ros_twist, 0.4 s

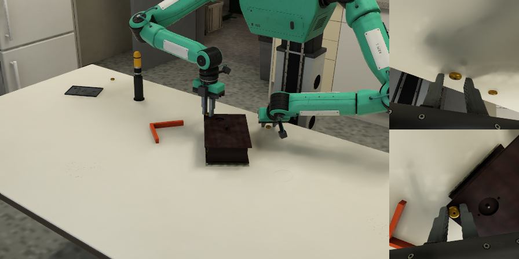R 432 -92 91, 0 0 -100, 0 100 0, 19. L 247 65 18, -54 -46 -71, 65 -76 0, 33. Base. Camera 1791 862 860, -71 -53 -45, -60 80 1

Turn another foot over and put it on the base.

right_twist: {linear: {x: -0.001, y: 0.000, z: -0.001}, angular: {x: 0.00, y: 0.00, z: 0.00}}
right_gripper: {position: 0.037}
left_twist: {linear: {x: 0.000, y: -0.001, z: 0.000}, angular: {x: 0.00, y: 0.00, z: 0.00}}
left_gripper: {position: 0.000}
cmd_vel: {linear: {x: 0.000, y: 0.000}, angular: {z: 0.000}}
